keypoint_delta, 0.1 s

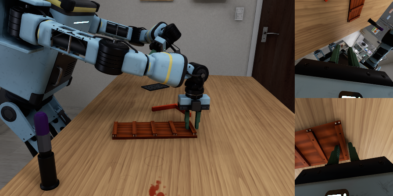R 176 408 874, 0 100 0, 100 0 6, 27. L 3 216 1141, -57 61 -55, -9 -71 -70, 24. Base. Camera 431, 0 32 95, 100 -1 0

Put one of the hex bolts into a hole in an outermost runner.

R500499500 L500500502
